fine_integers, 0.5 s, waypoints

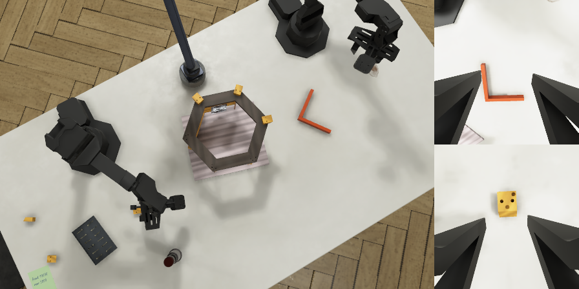R 369 -401 72, -14 -38 -91, -93 37 -1, 36. L 310 469 268, -1 -1 -100, 87 50 -1, 44. Camera 515 -192 1414, -16 10 -98, 50 87 0
36879,-40078,7154,15606,-23003,3452,3626,31032,46900,26779,-15718,-27153,164,4407

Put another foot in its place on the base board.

37221,-39198,5546,14342,-21164,4831,4808,31042,46892,26780,-15730,-27156,149,4397
